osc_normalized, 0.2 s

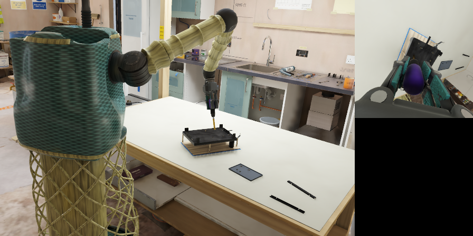R 649 -499 212, -38 -24 -90, -64 -63 43, 33. Base. Camera -1231 -755 800, 91 23 -34, 26 -96 4

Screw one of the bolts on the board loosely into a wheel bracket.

[0.023, 0.013, -0.007, 0.008, 0.057, 0.063, 1.00, 0.000, 0.000, 0.000]
